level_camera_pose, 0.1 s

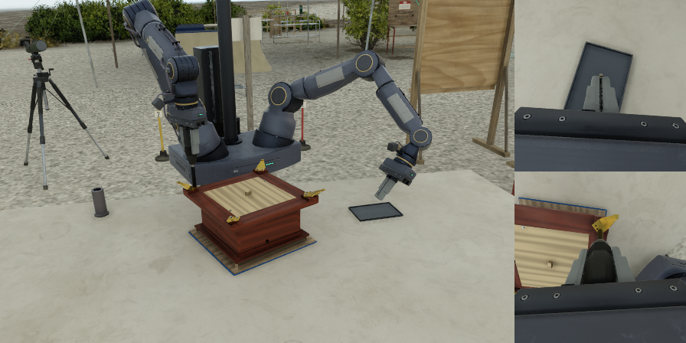R -204 385 1164, 0 100 0, -72 0 70, 31. L 380 600 1262, -60 76 -25, -39 0 92, 2. Base. Camera 659, -1 37 93, 100 3 0
R449596541500600500428500570031 L595650566440576475461500592002 B500500500

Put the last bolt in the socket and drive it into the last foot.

R449597541501600499428501570021 L595650565
